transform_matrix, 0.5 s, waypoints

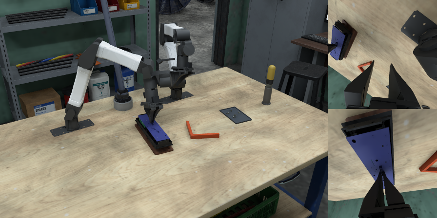R 313 -12 74, 39 -10 -92, 16 99 -4, 5. L 156 218 139, 29 -22 -93, -31 90 -31, 42. Camera 1456 -687 853, -74 48 -48, 54 84 0
right matrix: -0.907 0.158 0.390 0.313 0.129 0.987 -0.099 -0.012 -0.400 -0.040 -0.916 0.074; gripper: 0.005
left matrix: -0.905 -0.313 0.287 0.156 -0.381 0.897 -0.223 0.218 -0.188 -0.312 -0.931 0.139; gripper: 0.042

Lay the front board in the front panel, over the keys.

right matrix: -0.904 0.158 0.397 0.312 0.143 0.987 -0.068 -0.013 -0.403 -0.004 -0.915 0.064; gripper: 0.000
left matrix: -0.905 -0.313 0.288 0.156 -0.381 0.897 -0.224 0.218 -0.188 -0.312 -0.931 0.139
